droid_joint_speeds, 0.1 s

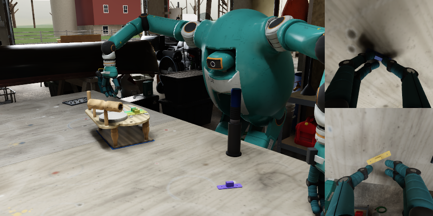R joints 67 105 -66 105 -81 65 -84, 410 -491 61, 0 0 -100, 22 -98 0, 27, tips 0 -23 146, 12 22 147, -12 22 147. L joints 76 75 -68 40 -79 75 27, 528 621 17, 0 0 -100, 68 73 0, 8, tips 0 14 144, 12 -16 146, -12 -5 145. Torso joints 416. Base. Camera 1101 837 383, -59 -77 -26, -79 61 -3

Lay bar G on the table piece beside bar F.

[0.00, 0.00, 0.00, 0.00, 0.00, 0.00, 0.00, 0.79, 0.000, 0.000, 0.000, 0.000, 0.000, 0.000, 0.000, 0.000, 0.000, 0.03, 0.04, 0.00, 0.05, -0.01, 0.04, 0.03, 0.97, 0.000, 0.000, 0.000, 0.000, 0.000, 0.000, 0.000, 0.000, 0.000, 0.000, 0.000, 0.000, 0.00]
